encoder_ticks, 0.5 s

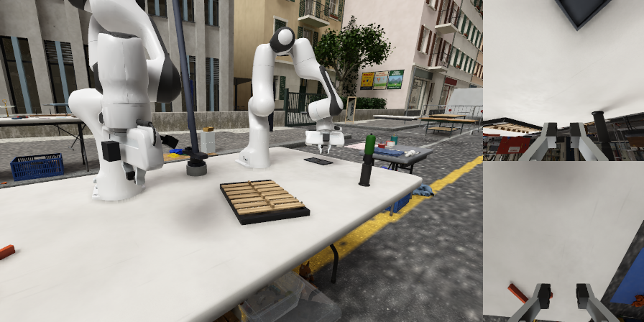R joints -37 -9 32 151 7 36 69, 482 -402 190, 0 0 -100, 99 17 0, 30. L joints -62 3 11 157 51 36 36, 318 606 98, 33 -35 -88, 73 68 0, 14. Camera 1008 -524 355, -76 61 -25, 62 78 2
1633,1950,2410,3767,2133,2462,2837,30,1348,2083,2172,3831,2629,2463,2454,14

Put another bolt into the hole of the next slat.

1633,1950,2410,3766,2132,2462,2838,30,1308,2069,2076,3889,2371,2274,2681,14
